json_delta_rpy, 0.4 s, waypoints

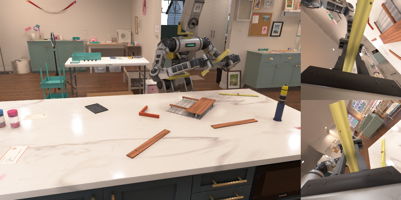R 401 -10 292, 0 100 0, 70 0 -71, 31. L 401 14 292, 0 -100 0, 71 0 -71, 32. Base. Camera 1482 -1288 559, -79 52 -34, 54 84 2

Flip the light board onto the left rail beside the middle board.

{"right": {"position": {"x": -0.8, "y": -2.8, "z": -0.2}, "rotation": {"roll": 0.1, "pitch": 0.0, "yaw": 0.1}, "grip": 0.20}, "left": {"position": {"x": -0.2, "y": 1.6, "z": -0.5}, "rotation": {"roll": 0.1, "pitch": 0.0, "yaw": -0.1}, "grip": 0.53}, "base": {"forward": -0.1, "left": -0.1, "turn_left": 0.0}}
